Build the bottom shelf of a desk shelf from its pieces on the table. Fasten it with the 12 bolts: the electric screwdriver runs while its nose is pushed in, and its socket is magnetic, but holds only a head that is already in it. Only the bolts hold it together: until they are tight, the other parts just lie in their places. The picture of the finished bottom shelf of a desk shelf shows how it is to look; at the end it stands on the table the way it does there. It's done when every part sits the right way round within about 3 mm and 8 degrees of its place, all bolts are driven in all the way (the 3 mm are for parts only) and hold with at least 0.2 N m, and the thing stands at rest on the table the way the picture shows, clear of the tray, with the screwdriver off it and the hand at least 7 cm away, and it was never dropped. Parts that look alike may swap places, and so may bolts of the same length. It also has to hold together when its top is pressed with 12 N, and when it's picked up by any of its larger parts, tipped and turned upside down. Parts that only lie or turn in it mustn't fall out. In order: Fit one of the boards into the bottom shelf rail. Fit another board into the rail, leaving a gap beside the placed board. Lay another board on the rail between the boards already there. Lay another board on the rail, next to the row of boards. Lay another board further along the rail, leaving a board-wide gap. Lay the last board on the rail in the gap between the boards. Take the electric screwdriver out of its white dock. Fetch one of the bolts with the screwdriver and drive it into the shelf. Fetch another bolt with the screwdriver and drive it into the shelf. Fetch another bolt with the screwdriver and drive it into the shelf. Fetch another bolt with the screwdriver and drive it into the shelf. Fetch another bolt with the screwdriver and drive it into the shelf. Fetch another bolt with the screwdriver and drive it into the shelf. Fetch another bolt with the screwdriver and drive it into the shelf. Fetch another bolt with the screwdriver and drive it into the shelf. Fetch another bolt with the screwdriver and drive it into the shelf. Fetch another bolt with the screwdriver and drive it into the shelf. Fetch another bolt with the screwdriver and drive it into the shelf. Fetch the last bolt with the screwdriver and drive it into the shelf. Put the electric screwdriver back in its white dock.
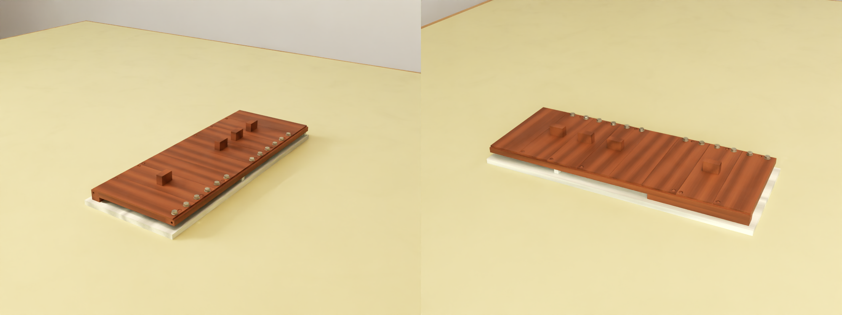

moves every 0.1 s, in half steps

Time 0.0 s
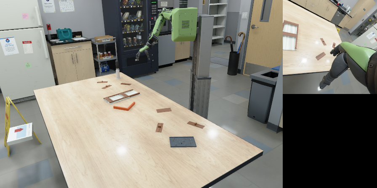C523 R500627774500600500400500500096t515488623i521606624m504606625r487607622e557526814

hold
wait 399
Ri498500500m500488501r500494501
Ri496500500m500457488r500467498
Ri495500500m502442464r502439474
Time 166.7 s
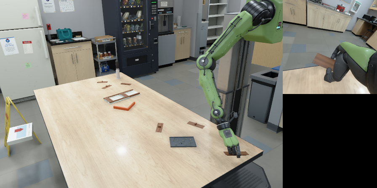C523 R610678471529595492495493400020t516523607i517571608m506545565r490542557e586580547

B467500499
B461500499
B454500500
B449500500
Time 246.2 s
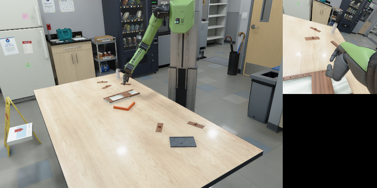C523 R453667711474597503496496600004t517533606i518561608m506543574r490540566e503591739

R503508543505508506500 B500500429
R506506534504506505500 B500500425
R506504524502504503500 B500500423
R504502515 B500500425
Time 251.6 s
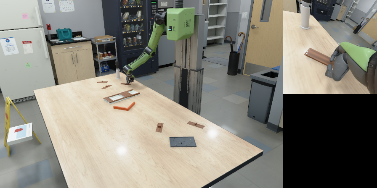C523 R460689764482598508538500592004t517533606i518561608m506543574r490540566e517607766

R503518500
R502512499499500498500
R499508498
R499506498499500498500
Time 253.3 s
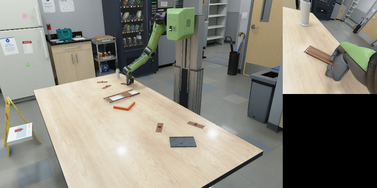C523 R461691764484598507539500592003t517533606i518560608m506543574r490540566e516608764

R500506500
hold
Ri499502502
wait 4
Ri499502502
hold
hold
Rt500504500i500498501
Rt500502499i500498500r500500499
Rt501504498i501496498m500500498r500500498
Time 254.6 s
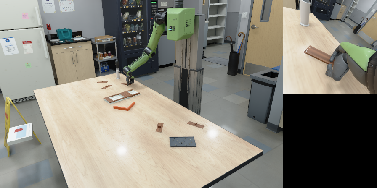C523 R461691764484598507539500592001t517535606i518560608m506543574r490540566e516608764

Rt501505497i501494497m500500497r500500497
Ri501495498m500500497r500500497
Rt500504498m500500497r500500497
R500502500t500504499i500497500m500500497r500500497
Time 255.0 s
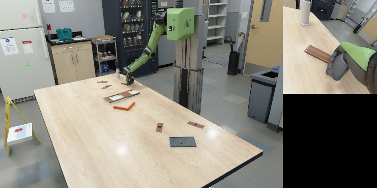C523 R460692764484598507539500592000t518538605i519556605m507543571r490540563e516608764

Rm500500497r500500497
Rm500500497r500500497
Rt501505498i501496499m500500497r500501497
Rm500500497
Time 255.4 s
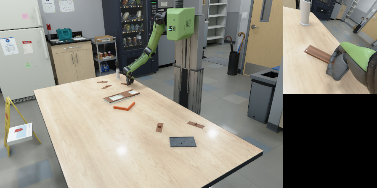C523 R460692764484598507539500592000t518538605i519555606m507543567r490540559e516608764

Rm500500497r500501498
R500502500t500505498m500501498r500501499
R500500500r500501499
Rm500501499r500501499
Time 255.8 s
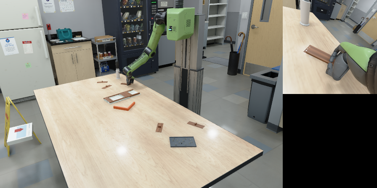C523 R461692764484598507539500592000t518538605i519555606m507544563r490542556e516608764

R500498500i500495499m500501499r500501499
hold
R500494500t501506498i501495498
R500490500501500502500t501506497
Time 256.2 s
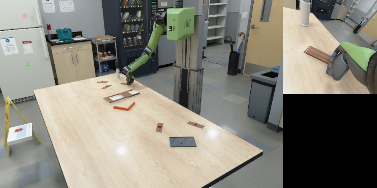C523 R461691764484598507539500592000t518538606i519555607m507545563r490543556e516608764

R500484500i501494497
R500478500502498503500
R500472500502498503500
R500470500502498503500
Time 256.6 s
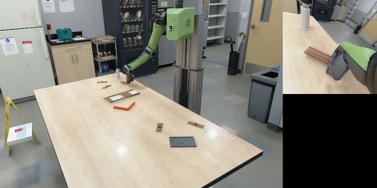C523 R461686764482598508538499593000t518538606i519555607m507545563r490543556e518607767

R500480503
R498492501501500502500
hold
hold
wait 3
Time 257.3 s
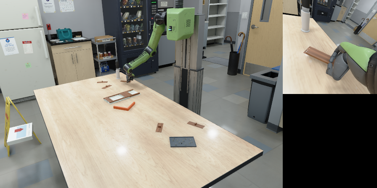C523 R460684764481598509538499593000t518538606i519555607m507545563r490543556e518607769

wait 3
Ri501493496
hold
Rt501506498
hold
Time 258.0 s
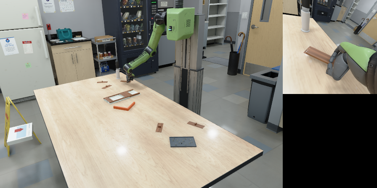C523 R460684764481598509538499593000t518538606i519555607m507545563r490543556e518607769

hold
Rt501506497
hold
hold
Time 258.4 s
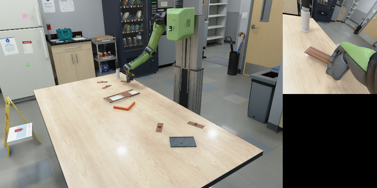C523 R460684764481598509538499593000t518538606i519555607m507545563r490543556e518607769

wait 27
Ri501493495
hold
hold
hold
Rt500505498
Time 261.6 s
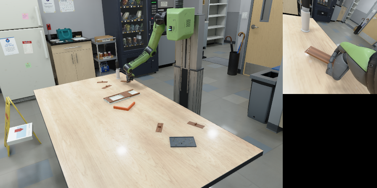C523 R460684764481598509538499593000t518538606i519555607m507545563r490543556e518607769

hold
hold
hold
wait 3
R497498500500496500500
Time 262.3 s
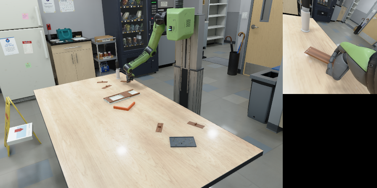C523 R460684764481598509538499593000t518538607i519555607m507545563r490543556e518607769

R488498501497488500500
R480496503496480498500
R471494502495470496500
R467492500493464498500
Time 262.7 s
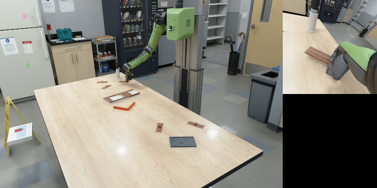C523 R457684764482598503524501597000t518538607i519555607m507545563r490543556e518606771

R466490499494462499500
R468492497494464499500
R469492496496462498500
R471492495496462498500
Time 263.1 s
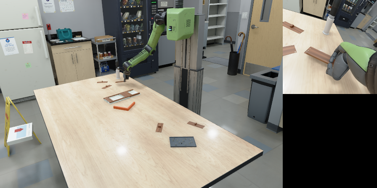C523 R450682764483598495497505600000t518538607i519555607m507545563r490543556e517603775

R472492494497462500500
R472492494497462500500
R475492491498462501500
R477490490500462500500
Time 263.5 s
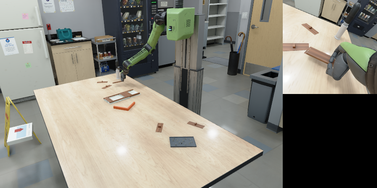C523 R444680762486598489470507595000t518538607i519555607m507545563r490543556e516601779

R477490490500464500500
R479492489501464502500
R480492488501462502500
R480492488501462502500
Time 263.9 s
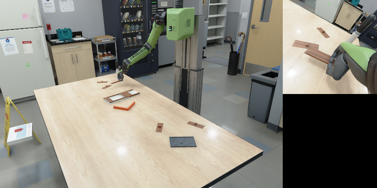C523 R440679760489598486445506583000t518538607i519555607m507545563r490543556e516599782

R483492488502462503500
R486492488504462502500
R485492487504464502500
R485492487504464505500
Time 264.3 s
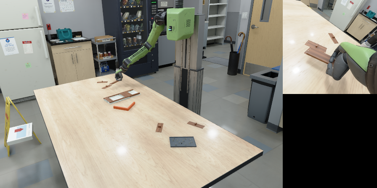C523 R436677757492599486425503566000t518538607i519555607m507545563r490543556e516598785

R486492485504462505500
R489492486506462505500
R489492486506464505500
R491492485505464506500
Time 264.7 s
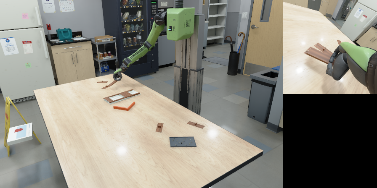C523 R434676755492599488411499546000t518538607i519555607m507545563r490543556e516596787

R491492485506464508500
R492492486506464508500
R495492486506464508500
R496492485509464508500
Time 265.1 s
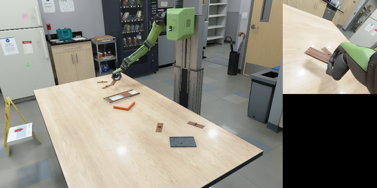C523 R432674751490599491402491517000t518538607i519555607m507545563r490543556e516594789

R496492485509464508500
R495492486509464511500
R495492486509466511500
R497492487509466511500
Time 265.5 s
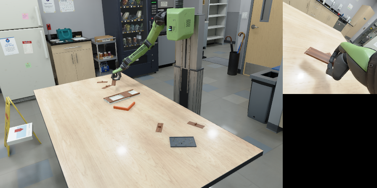C523 R430672749484599494402484490000t518538607i519555607m507545563r490543556e515593790

R500494487507466512500
R500494487508466514500
R500494487509466515500
R500492487509468515500
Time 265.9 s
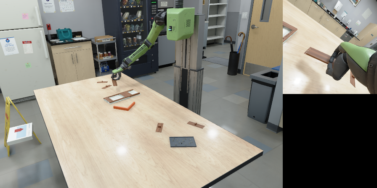C523 R430671746477597495408477468000t518538607i519555607m507545563r490543556e516592792

R501492489509468515500
R503492490511468517500
R504494489511468517500
R504494489509468518500
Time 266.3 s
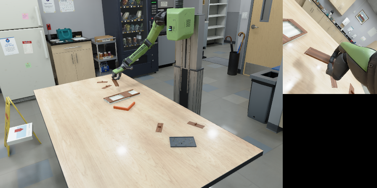C523 R429669744466594496423470443000t518538607i519555607m507545563r490543556e516592793

R505492491509470518500
R505492494510470520500
R507492492510470523500
R507494492510472523500
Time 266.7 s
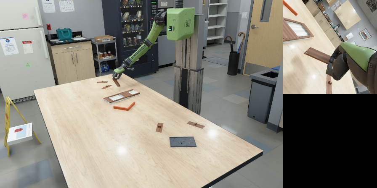C523 R430667742453588494443464426000t518538607i519555607m507545563r490543556e517591794

R508494494510472523500
R508492494510474523500
R509492495510474525500
R510494497510474525500
